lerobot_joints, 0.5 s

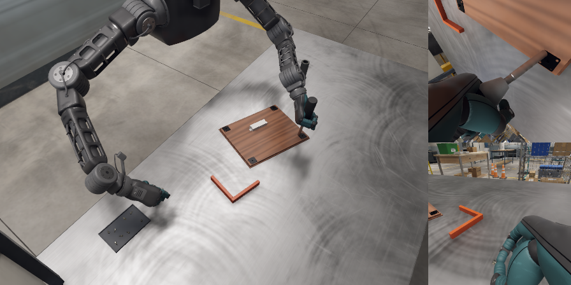R joints -11 74 -4 73 131 -58 -40, 441 -539 72, -11 55 -83, 98 20 0, 0, tips 18 39 106, 20 51 108, 7 45 63, -10 43 56. L joints 42 24 -59 89 9 -45 -57, 683 57 122, 92 26 -28, -12 89 44, 0, tips 36 -62 103, 20 -35 73, 6 -35 72, -9 -30 68. Torso joints 329. Base. Camera 936 -801 962, -45 47 -76, 72 69 0
{"right_j1.pos": -10.8, "right_j2.pos": 73.8, "right_j3.pos": -4.3, "right_j4.pos": 73.2, "right_j5.pos": 130.8, "right_j6.pos": -58.2, "right_j7.pos": -39.9, "right_grip.pos": 0, "right_thumb_x.pos": 18.2, "right_thumb_y.pos": 38.6, "right_thumb_z.pos": 106.0, "right_index_x.pos": 19.5, "right_index_y.pos": 51.2, "right_index_z.pos": 107.8, "right_middle_x.pos": 6.7, "right_middle_y.pos": 44.8, "right_middle_z.pos": 62.9, "right_ring_x.pos": -10.0, "right_ring_y.pos": 43.0, "right_ring_z.pos": 55.6, "left_j1.pos": 42.4, "left_j2.pos": 23.8, "left_j3.pos": -58.9, "left_j4.pos": 89.4, "left_j5.pos": 9.4, "left_j6.pos": -44.6, "left_j7.pos": -57.1, "left_grip.pos": 0, "left_thumb_x.pos": 36.3, "left_thumb_y.pos": -62.3, "left_thumb_z.pos": 103.3, "left_index_x.pos": 19.6, "left_index_y.pos": -35.0, "left_index_z.pos": 73.1, "left_middle_x.pos": 5.6, "left_middle_y.pos": -34.5, "left_middle_z.pos": 72.0, "left_ring_x.pos": -8.8, "left_ring_y.pos": -30.3, "left_ring_z.pos": 68.3, "t1.pos": 329.3, "forward.pos": 0.0, "left.pos": 0.0, "turn_left.pos": 0.0}

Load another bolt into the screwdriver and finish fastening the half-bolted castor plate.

{"right_j1.pos": 0.6, "right_j2.pos": 65.9, "right_j3.pos": -11.6, "right_j4.pos": 78.6, "right_j5.pos": 132.4, "right_j6.pos": -61.8, "right_j7.pos": -26.8, "right_grip.pos": 0, "right_thumb_x.pos": 18.8, "right_thumb_y.pos": 42.7, "right_thumb_z.pos": 102.9, "right_index_x.pos": 20.1, "right_index_y.pos": 47.1, "right_index_z.pos": 104.8, "right_middle_x.pos": 6.8, "right_middle_y.pos": 44.5, "right_middle_z.pos": 63.1, "right_ring_x.pos": -10.0, "right_ring_y.pos": 42.4, "right_ring_z.pos": 56.0, "left_j1.pos": 51.4, "left_j2.pos": 15.4, "left_j3.pos": -64.1, "left_j4.pos": 79.1, "left_j5.pos": 16.7, "left_j6.pos": -57.6, "left_j7.pos": -66.3, "left_grip.pos": 0, "left_thumb_x.pos": 33.4, "left_thumb_y.pos": -73.7, "left_thumb_z.pos": 97.1, "left_index_x.pos": 21.6, "left_index_y.pos": -41.8, "left_index_z.pos": 51.7, "left_middle_x.pos": 5.5, "left_middle_y.pos": -42.6, "left_middle_z.pos": 50.6, "left_ring_x.pos": -9.2, "left_ring_y.pos": -42.0, "left_ring_z.pos": 46.3, "t1.pos": 330.8, "forward.pos": -0.1, "left.pos": 0.0, "turn_left.pos": 0.0}
